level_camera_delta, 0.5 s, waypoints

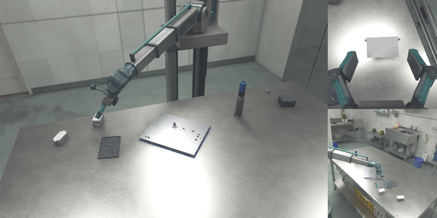R -368 746 1076, -57 82 5, 9 0 100, 86. Base. Camera 831, -2 57 82, 100 4 0

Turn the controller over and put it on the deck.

R497511500501500504500
